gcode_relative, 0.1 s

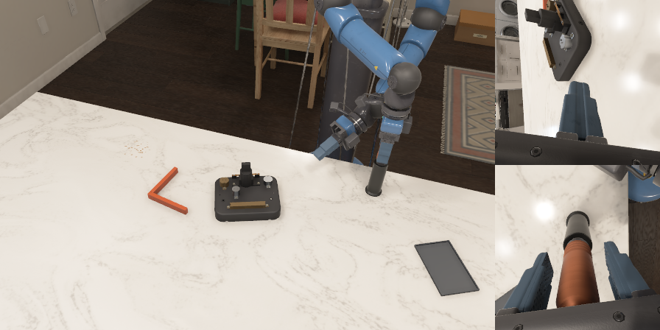R 435 222 916, 0 0 -100, -100 -10 0, 60. L 448 50 851, 71 -52 -47, -41 24 -88, 0. Base. Camera 1392 254 1674, -67 -31 -68, -42 91 0

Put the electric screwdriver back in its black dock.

T1 G91 G1 X0.3 Y0.3 Z12.1
T2 G91 G1 X0.2 Y0.2 Z0.6 A0.0 B0.0 C0.0 S40.0
